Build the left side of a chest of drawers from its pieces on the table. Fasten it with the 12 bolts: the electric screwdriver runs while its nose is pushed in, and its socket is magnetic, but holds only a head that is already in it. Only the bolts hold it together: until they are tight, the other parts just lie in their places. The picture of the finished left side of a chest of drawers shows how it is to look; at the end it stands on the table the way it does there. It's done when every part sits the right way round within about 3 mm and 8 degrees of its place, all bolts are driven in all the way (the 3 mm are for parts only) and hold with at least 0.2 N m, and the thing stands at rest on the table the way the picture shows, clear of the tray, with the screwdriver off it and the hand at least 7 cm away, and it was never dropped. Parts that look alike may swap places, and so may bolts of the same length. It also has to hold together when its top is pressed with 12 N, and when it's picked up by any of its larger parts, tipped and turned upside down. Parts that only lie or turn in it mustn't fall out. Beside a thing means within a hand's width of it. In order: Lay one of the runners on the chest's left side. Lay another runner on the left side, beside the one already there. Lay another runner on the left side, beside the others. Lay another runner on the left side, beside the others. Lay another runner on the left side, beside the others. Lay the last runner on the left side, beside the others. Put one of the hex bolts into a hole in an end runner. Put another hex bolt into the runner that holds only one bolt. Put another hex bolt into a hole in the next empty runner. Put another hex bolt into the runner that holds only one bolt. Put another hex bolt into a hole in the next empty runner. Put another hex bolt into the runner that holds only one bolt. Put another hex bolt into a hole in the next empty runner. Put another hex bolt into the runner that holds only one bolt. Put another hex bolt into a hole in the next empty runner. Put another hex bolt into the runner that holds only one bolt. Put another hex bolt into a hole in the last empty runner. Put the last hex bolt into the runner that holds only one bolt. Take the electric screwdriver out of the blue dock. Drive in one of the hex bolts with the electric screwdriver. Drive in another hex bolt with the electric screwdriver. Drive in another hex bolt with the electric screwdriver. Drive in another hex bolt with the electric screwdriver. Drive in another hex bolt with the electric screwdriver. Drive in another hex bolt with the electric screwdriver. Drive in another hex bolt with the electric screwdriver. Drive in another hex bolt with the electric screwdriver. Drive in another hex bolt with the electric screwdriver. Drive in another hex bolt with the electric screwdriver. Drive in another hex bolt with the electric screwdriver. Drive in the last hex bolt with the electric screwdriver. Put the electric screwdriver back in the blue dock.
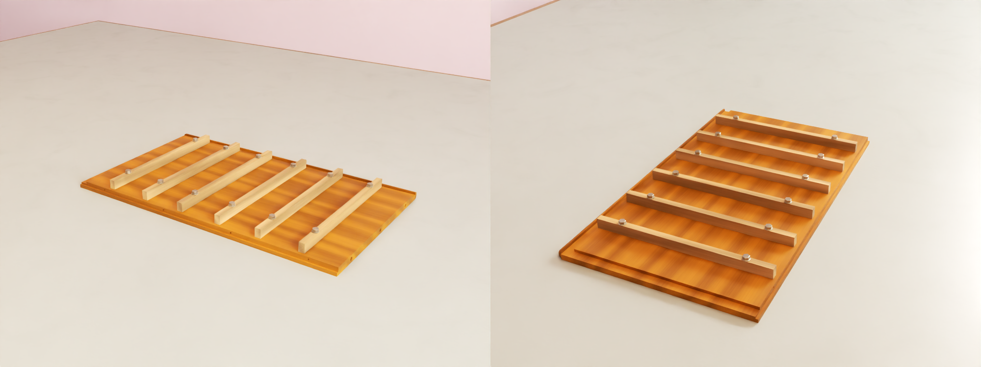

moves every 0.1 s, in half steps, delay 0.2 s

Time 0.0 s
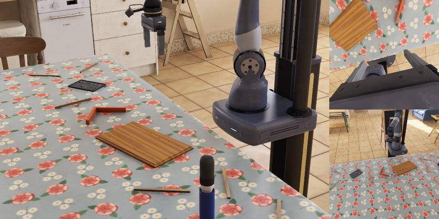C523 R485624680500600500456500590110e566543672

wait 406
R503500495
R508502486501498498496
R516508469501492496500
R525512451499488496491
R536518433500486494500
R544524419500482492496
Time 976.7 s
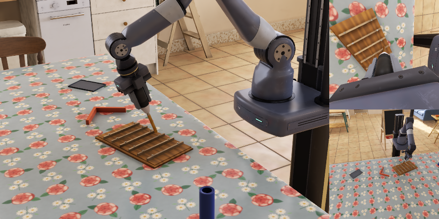C523 R476654627526595519578468554036e528552635

R512484540481496524500
R509488536484498521500
R508494525490498514500
R505498512496498507500
hold
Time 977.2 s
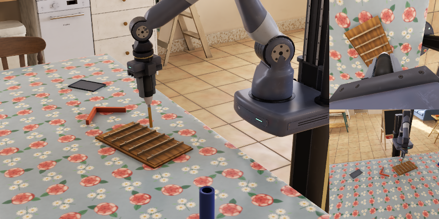C523 R479650637503600503580496559036e543539646

hold
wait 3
R501498502
hold
hold
hold
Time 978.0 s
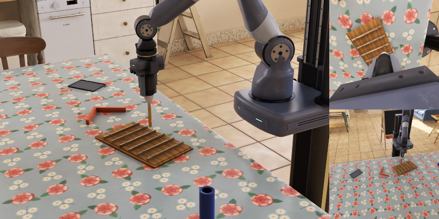C523 R480651639499600501580500560036e544538647

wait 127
R501500498
R501504498
R502506499
R502504501
R502502501
R502502501
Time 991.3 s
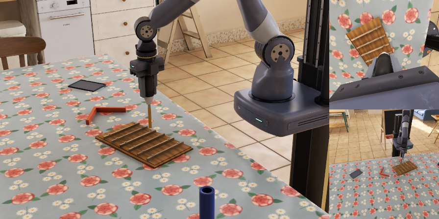C523 R480652638500600501580500560036e544538647

hold
R500500500
R500500500
R502500501
R502500501
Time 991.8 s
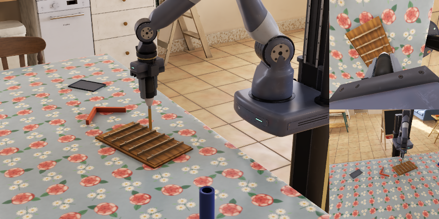C523 R480653638500600501580500560036e543539647

hold
R501500502
hold
R501498502
R499498502
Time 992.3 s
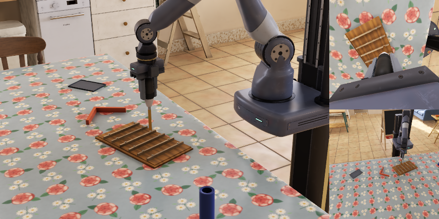C523 R480654638499600501580500560036e543539647

hold
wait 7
R502500501
R502504501
R502508501
R499508502
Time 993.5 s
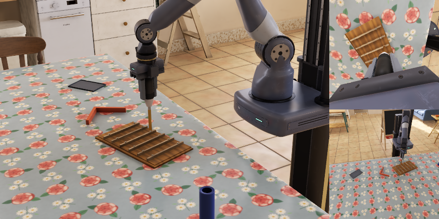C523 R480654639499600501580500560036e542539647

R499508502
hold
R502508501
R502508501
R502508501
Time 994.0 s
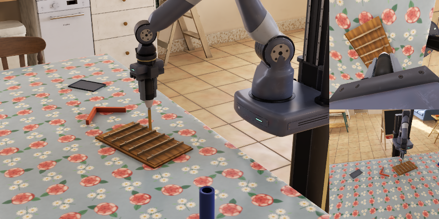C523 R479655639500600501580500560036e542540647

R502508501
R502510501
hold
hold
hold
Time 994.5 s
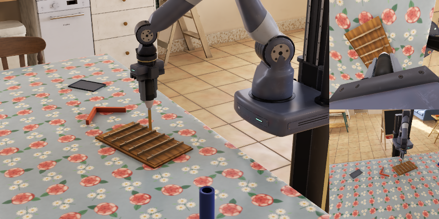C523 R480655639499600501580500560036e542540647

R500510500
hold
hold
hold
hold
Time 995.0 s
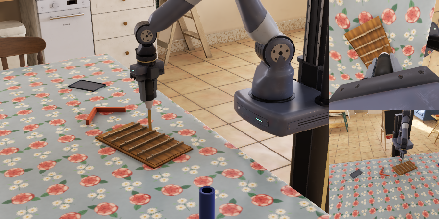C523 R479655639500600501580500560036e541540647

hold
hold
R501512502
R501518502
R502522501
